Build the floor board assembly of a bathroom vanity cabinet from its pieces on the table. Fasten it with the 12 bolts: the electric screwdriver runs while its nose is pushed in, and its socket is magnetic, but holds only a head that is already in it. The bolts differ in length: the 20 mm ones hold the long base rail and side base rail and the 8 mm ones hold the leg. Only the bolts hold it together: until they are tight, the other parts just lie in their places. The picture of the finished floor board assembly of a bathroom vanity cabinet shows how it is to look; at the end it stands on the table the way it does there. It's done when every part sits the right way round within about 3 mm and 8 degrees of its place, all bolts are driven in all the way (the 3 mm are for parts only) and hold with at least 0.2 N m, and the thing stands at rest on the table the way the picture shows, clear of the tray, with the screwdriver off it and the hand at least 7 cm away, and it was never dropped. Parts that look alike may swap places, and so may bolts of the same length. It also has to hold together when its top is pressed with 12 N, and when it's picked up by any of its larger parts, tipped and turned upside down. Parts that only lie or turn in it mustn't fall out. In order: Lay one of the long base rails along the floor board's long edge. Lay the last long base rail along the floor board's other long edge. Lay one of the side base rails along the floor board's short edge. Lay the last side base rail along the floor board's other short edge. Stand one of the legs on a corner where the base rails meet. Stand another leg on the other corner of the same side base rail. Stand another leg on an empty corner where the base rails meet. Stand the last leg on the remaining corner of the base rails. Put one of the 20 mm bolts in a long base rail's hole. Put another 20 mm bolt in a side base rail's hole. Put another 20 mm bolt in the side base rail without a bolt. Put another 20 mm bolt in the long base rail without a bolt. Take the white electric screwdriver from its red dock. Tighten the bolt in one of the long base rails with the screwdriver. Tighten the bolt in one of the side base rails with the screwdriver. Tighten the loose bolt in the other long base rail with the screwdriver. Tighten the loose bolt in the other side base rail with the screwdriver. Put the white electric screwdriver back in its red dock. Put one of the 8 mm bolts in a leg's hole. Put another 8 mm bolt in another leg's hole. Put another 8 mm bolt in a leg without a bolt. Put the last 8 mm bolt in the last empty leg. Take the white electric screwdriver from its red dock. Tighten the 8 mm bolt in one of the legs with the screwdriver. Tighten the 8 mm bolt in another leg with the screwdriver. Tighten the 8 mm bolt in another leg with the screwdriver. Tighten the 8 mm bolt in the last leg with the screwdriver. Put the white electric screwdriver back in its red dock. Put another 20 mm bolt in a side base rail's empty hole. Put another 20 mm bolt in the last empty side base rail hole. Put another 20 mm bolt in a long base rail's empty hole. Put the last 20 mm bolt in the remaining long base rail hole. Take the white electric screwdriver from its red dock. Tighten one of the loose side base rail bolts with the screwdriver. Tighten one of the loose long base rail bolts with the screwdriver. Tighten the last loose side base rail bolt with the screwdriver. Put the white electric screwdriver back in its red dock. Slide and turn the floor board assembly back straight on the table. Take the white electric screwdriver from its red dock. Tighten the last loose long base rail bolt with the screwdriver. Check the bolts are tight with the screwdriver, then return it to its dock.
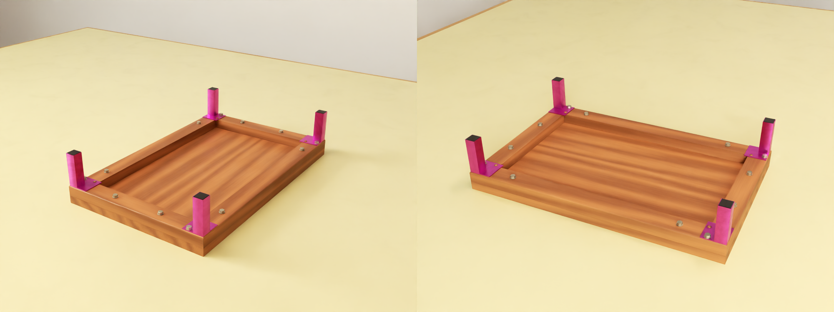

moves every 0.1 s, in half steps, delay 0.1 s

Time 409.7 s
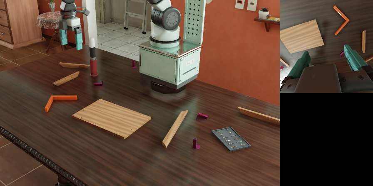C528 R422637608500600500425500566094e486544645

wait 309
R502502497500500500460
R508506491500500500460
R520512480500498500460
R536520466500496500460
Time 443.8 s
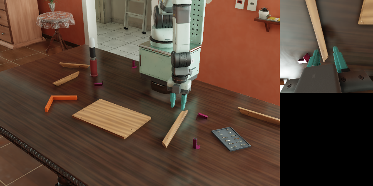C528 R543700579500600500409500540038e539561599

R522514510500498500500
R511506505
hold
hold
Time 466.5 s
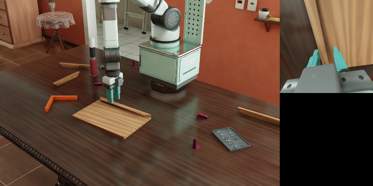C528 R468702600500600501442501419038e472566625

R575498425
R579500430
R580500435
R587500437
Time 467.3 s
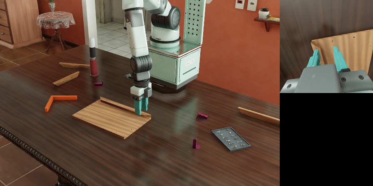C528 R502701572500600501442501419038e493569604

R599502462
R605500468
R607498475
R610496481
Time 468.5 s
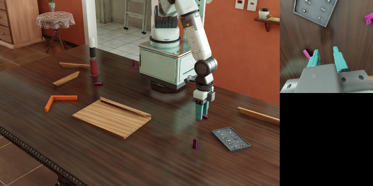C528 R568700562500600500441500419038e539572592

R601502528
R602500533
R597500537
R600504544
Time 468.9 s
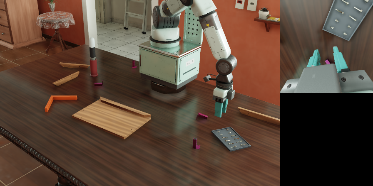C528 R589701567499600500440500420038e553574593

R596506546
R594502550
R595498555
R590496559
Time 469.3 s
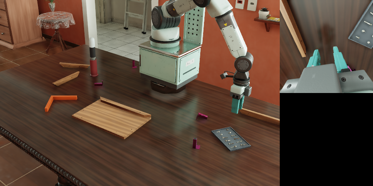C528 R609701576499600500440500420038e568576598

R579498561
R572498559
R555500548
R539500532
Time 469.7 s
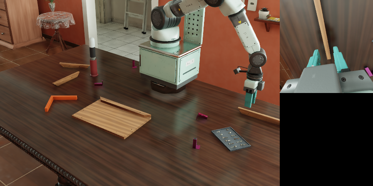C528 R626701589500600500440500420038e580577605

R520500520
R509500508
hold
R500500500
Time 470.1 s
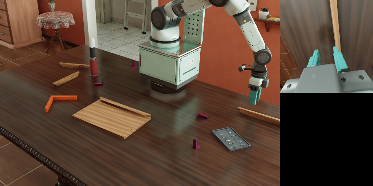C528 R632701594500600500440500420038e585577608

hold
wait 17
R500500500500502500495
R499502494
R497504486500500500495
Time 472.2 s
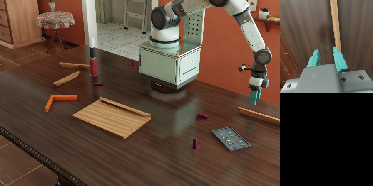C528 R632701594500600500440500420034e584577608

R493510474
R491516466500498500497
R490522465
R489526469
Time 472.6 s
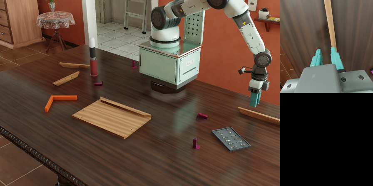C528 R631703589500600500440500420026e583580605

R493528478
R496528488
R499522494
R499516497
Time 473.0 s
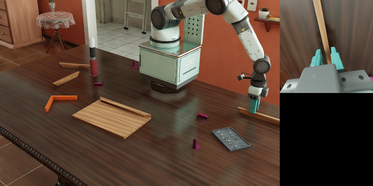C528 R629708584500600500440500420026e583585602

R501510498
hold
R500502500
R500500500501500498495
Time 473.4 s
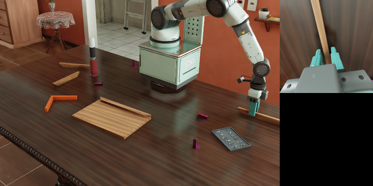C528 R629711584500600500440500420026e583587602

hold
hold
R500502500500500500495
hold
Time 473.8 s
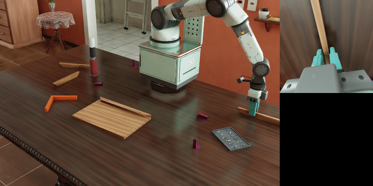C528 R629711584500600501440501420021e583587601

R500500500500500500495
hold
R500500500500500500496
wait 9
R500498500504500498500
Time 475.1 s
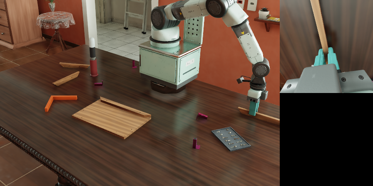C528 R629711584500600501440501420013e583587601

R498498499509500494500
R497500498515500488500
R497500498521500485500
R498498496526500481500
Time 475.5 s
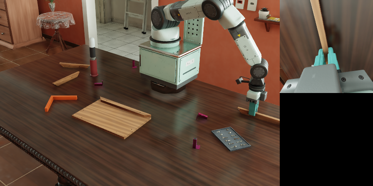C528 R629711584506599508441510420013e578589597

R496498495530500479500
R496498495531502478500
R496498495531502475500
R498500496530500476500
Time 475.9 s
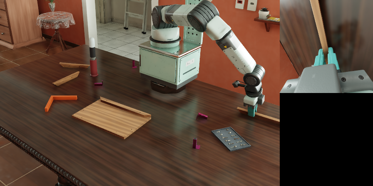C528 R628711583520594529444535425013e562598586

R498500496531500478500
R498500496533500476500e434584476
R496500495530500476500
R496502495526500479500
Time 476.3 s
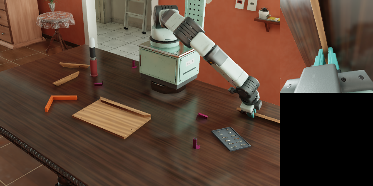C528 R627711582535580548452560436013e548613580

R498502496524502482500
R498500499518502488500
R500500500510500492500
hold
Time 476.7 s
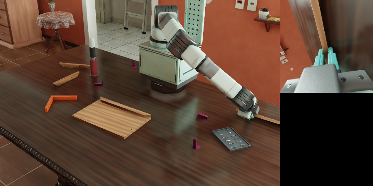C528 R627711581544568559459574446013e541625579

hold
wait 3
R500500500500500500515
R502498501500500500505
R503498502499500502510
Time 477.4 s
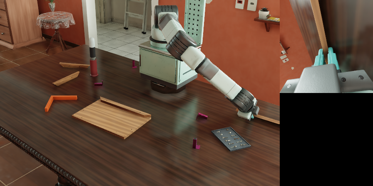C528 R627711581544567560460574446013e541626579

R501496503495500504500
R500500500490500508505
R502498501483500511500
R500502500477500516506
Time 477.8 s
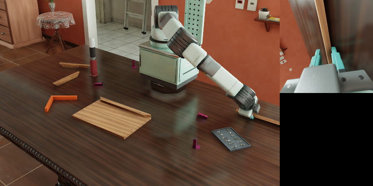C528 R627710582541571557457570443029e542623579

R500502500471500522500
R500506500467500524508
R501504503469500522500
R500508500469500522506
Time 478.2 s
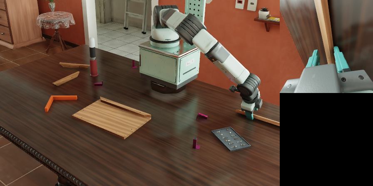C528 R628710582530587540448550431042e550610581

R502506504470500524500
R502508501470500524500
R499508497471500522500
R498508496472500520500
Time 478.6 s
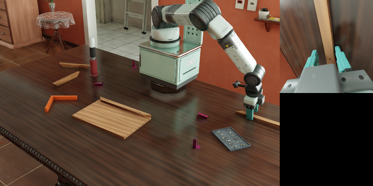C528 R628712582514597521442525422047e564597587

R496508495475500517500
R498506499477500516500
R498506499482500512500
R499504497487500508500
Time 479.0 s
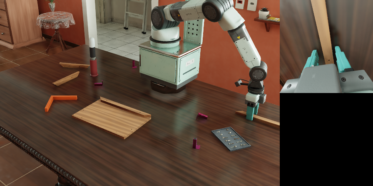C528 R627713582502600504440504420047e579590597

hold
R500500500
hold
hold
hold
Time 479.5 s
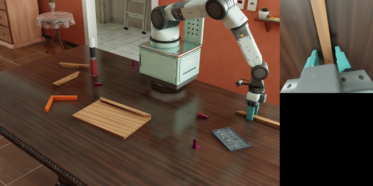C528 R627714581500600500440500420047e583589600

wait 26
R497500498500502500500
R493498496500504500460
R495498497500504500460
R498500499500502500460
R500500500500500500471
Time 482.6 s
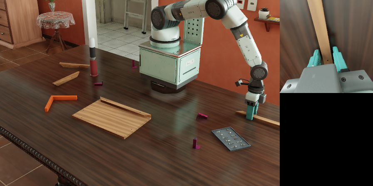C528 R626714581500600500439500421029e582589600

hold
hold
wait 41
R500496500
R500488500
